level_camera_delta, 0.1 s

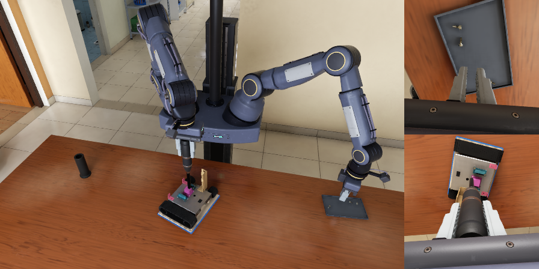R -60 641 708, 1 100 0, -97 1 26, 32. L 518 869 708, -5 100 2, -46 0 -89, 12. Base. Camera 915, -1 62 78, 100 1 0

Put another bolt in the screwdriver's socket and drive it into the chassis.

R500521498500498501468 L534507499498501496500 B500500500
